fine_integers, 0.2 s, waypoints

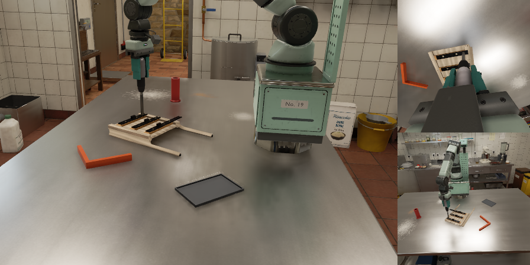R 506 -89 187, -1 0 -100, -44 -90 1, 34. Camera 167 1158 469, 9 -93 -36, -99 -11 3
50627,-8944,18735,30576,-7004,-149,3439

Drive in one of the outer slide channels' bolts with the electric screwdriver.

50575,-8853,18233,30579,-7019,-100,0
